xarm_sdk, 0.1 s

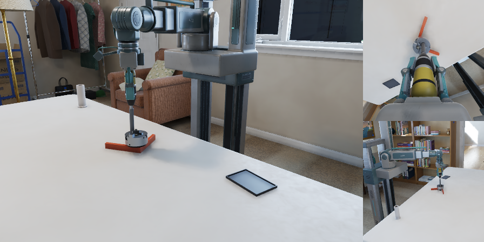R 571 195 193, 0 0 -100, -61 -79 0, 35. Base. Camera 1104 983 405, -66 -68 -31, -72 69 0
arm.set_servo_cartesian([570.6, 194.6, 192.7, -180.0, -0.2, -37.8])
arm.set_gripper_position(306)
base.move(0.0, 0.0, 0.0)

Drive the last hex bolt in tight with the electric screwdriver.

arm.set_servo_cartesian([569.2, 194.6, 186.7, -180.3, 0.2, -37.8])
arm.set_gripper_position(176)
